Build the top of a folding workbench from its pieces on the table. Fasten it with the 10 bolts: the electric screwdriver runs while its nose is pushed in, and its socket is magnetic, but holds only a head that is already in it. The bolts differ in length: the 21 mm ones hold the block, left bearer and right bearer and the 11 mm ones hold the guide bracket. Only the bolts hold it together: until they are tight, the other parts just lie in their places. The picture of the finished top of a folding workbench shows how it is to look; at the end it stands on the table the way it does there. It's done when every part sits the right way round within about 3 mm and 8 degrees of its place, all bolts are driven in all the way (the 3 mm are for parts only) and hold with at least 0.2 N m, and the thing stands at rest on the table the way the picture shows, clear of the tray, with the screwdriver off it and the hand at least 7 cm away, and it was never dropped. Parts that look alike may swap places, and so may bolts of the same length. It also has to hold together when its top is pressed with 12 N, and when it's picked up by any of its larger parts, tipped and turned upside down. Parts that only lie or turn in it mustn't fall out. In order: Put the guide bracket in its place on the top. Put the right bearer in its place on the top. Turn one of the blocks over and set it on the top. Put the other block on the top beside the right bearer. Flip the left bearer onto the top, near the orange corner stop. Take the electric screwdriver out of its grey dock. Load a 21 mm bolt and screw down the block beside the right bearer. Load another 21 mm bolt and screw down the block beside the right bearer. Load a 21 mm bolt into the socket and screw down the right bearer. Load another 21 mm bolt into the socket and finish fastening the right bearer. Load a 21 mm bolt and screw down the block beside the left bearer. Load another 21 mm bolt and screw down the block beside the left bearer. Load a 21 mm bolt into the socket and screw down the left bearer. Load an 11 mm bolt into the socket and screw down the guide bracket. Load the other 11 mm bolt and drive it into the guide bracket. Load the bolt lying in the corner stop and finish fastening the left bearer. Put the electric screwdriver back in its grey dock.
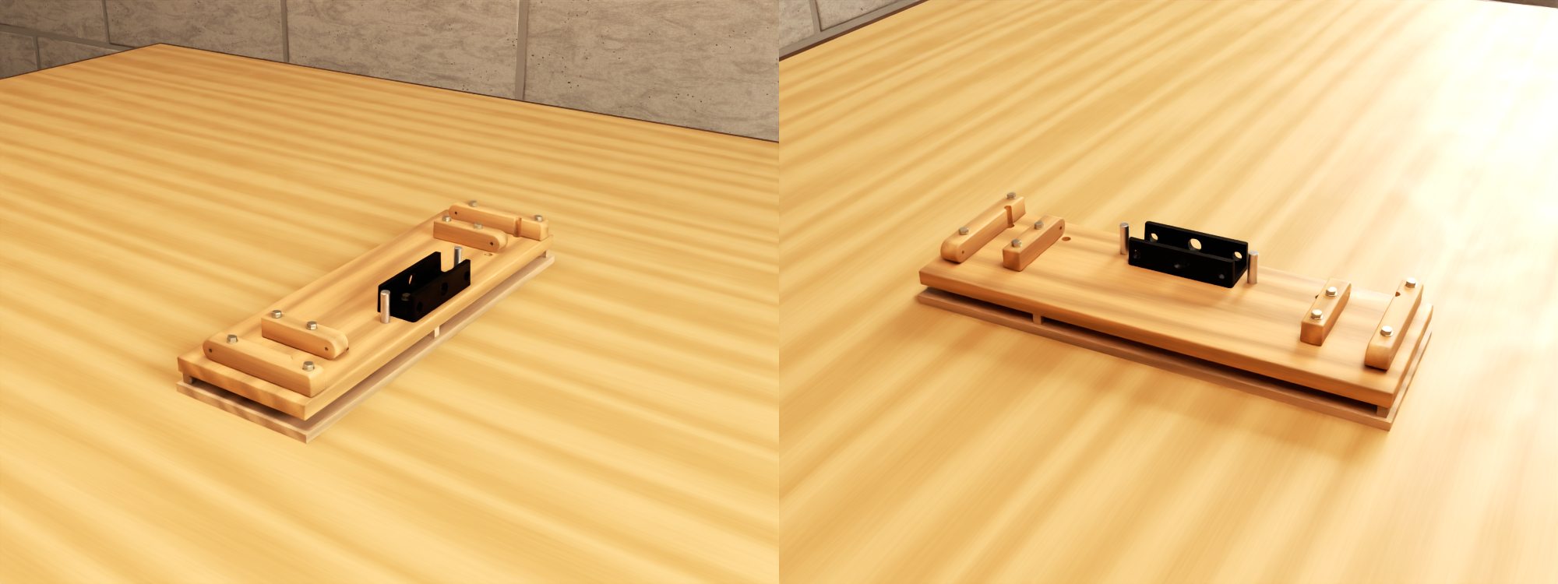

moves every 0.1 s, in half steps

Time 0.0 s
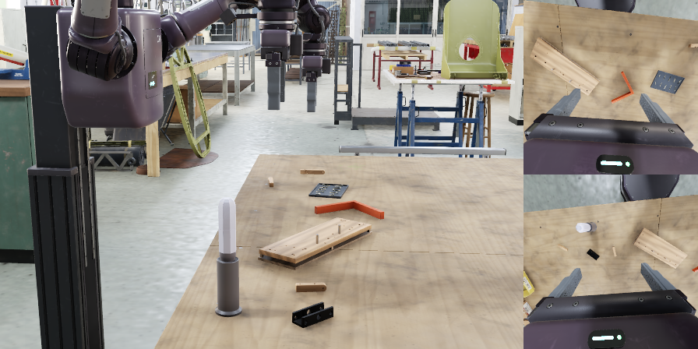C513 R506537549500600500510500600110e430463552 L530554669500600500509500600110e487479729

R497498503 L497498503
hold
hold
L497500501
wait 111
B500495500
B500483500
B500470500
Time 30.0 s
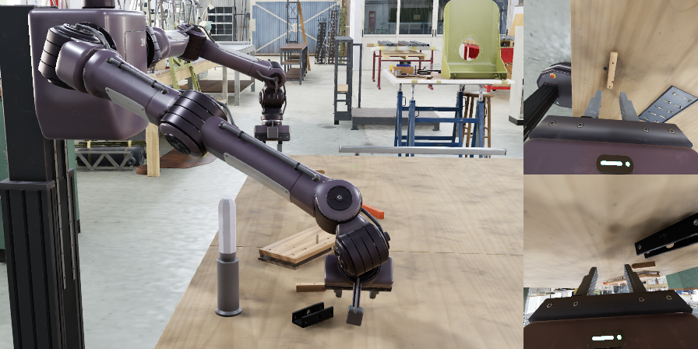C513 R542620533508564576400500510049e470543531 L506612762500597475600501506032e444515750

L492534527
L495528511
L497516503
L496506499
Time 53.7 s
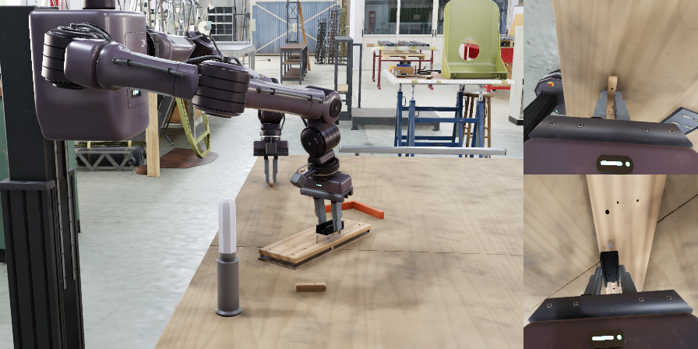C513 R538615613513597518422499562029e480530547 L506626768501597477600500504012e448521749

R498514499
R498510499
R499508497
R496506499
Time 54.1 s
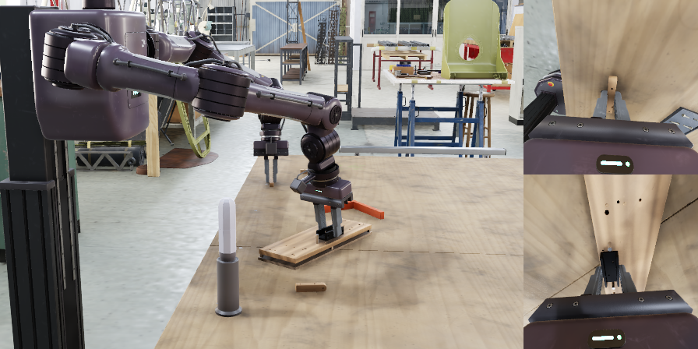C513 R538618613513597518422499562029e480531547 L506626768501597477600500504012e448521749

R496504499
R496504499
R497506497
R497506497
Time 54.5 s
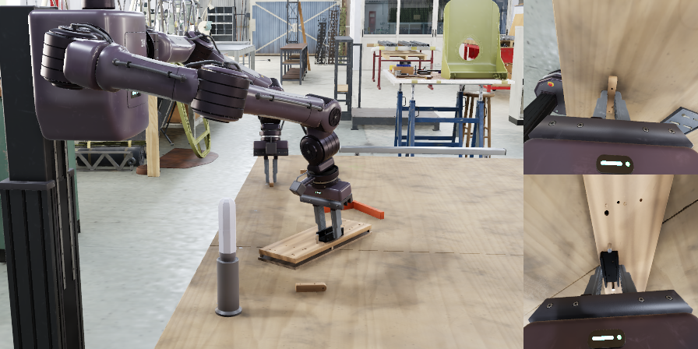C513 R538619613514597519422499562029e480532547 L506626768501597477600500504012e448521749

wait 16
R497504497
R497498497
hold
R497498497498500499500
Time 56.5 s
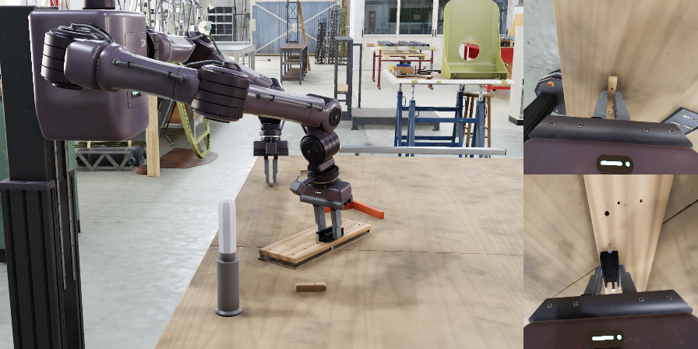C513 R538619613513597518422499562029e480532547 L506626768501597477600500504012e448521749

R497500497
R499500497
hold
R500500500
R499500502
R497500501
hold
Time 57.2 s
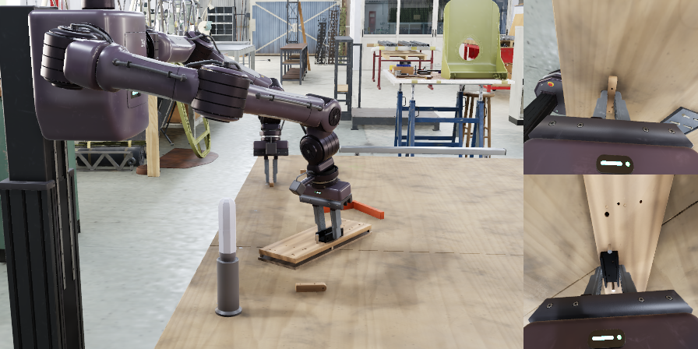C513 R538619613514598517422500562029e480532547 L506626768501597477600500504012e448521749

R496498499
R496500499
R498502499
hold
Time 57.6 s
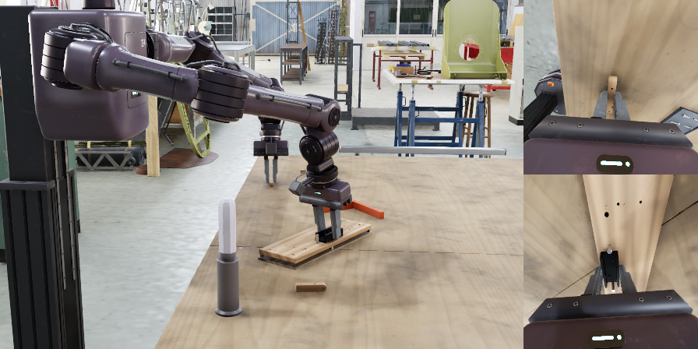C513 R537619613514597518422500562029e480532547 L506626768501597477600500504012e448521749

R500502500
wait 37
R498502499500500500515
R498502499500500500514
hold
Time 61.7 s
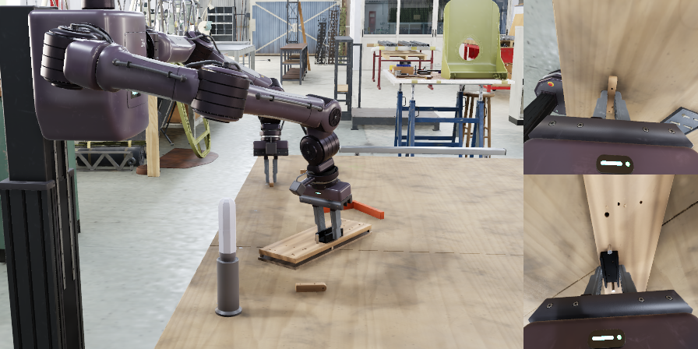C513 R538619613513598518422500562029e480532548 L506626768501597477600500504012e448521749

hold
hold
hold
R498494499 L497494497
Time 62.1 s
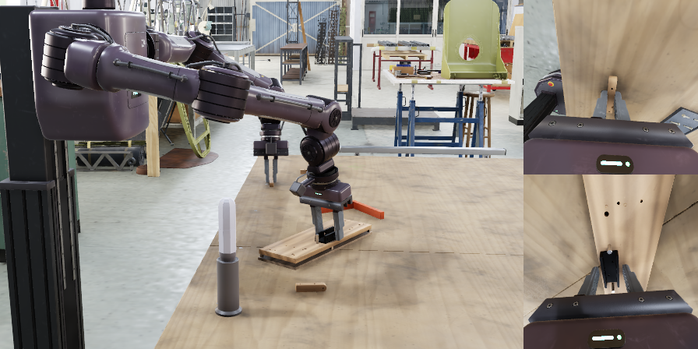C513 R538620613513598518422500562043e480532548 L506626768501597477600500504012e448521749

R498480499 L497480497
R495464494 L497464489
R491456476 L498454466500498500500
R488460457 L499454441
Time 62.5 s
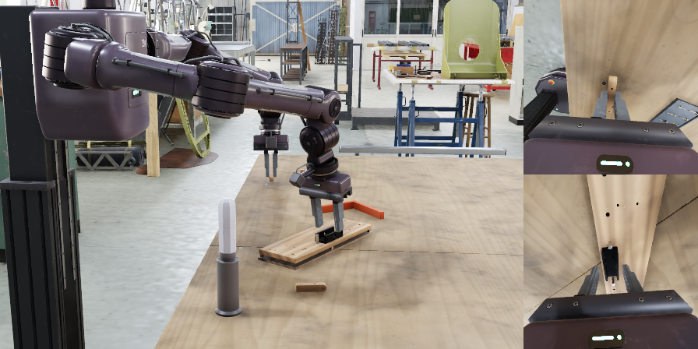C513 R537613611514598517422500562043e480529544 L506619765501597477600500504012e443519750

R482472430499502502500 L501464416499496502500
R476486409499502502489 L501474402499492502500
R472496399497500501500 L501484396500490500500
R471500397497500503500e466490435 L501490396500488500500
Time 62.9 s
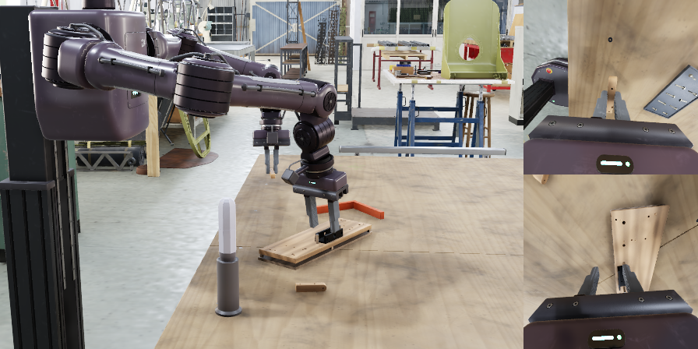C513 R532610593513598516422500563038e473527529 L506614744502598478600500510012e436518752

R471502397496502505500 L500494398500486500500
R474502396494502505500 L500494398500484500500
R472502395495502503500 L501494396500482500500
R470502394495502503500 L501496396500482500500
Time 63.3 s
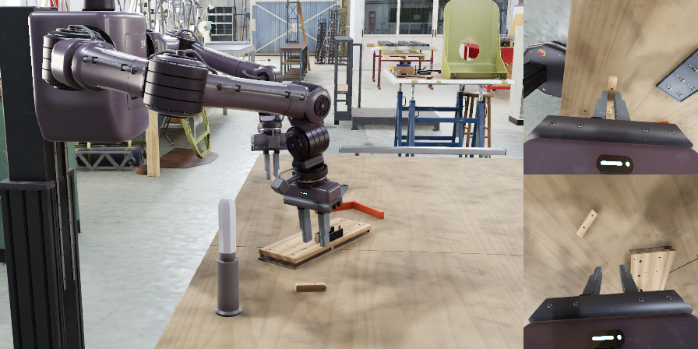C513 R527610573510599513423500564032e463525515 L506613725504598479598500520012e435519752

R471502399496502505500e459488458 L502496398500484500500
R472502401496502505500 L504498399500484500500
R474504400495502503500 L504496399500482500500e550492486
R471506399495502503500 L503494396499482497500
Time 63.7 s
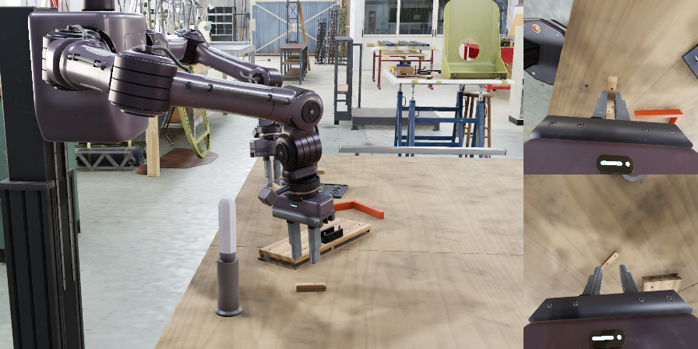C513 R520611547508599510424499565032e452523506 L507612699507598480594500535012e444518750

R471504397494502505500 L503492396499484497500
R473504397494502505500 L502492400500484500500e570494469
R477502399495502503500 L503492401500482500500
R477504399495502503500 L504496399498482499500
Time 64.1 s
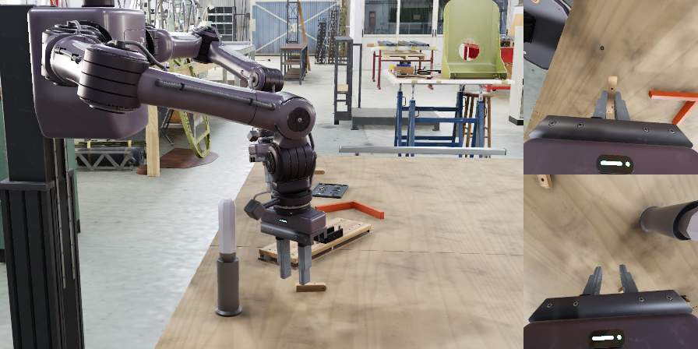C513 R514612524505600506425500566032e443521500 L508611676510598482588500547012e458517744

R474504400494502505500 L503498396498484499500e582500446
R474502402494502505500 L503494394498484499500
R472502401495502503500 L506494399500484500500
R469502403495502503500 L503494401498484499500
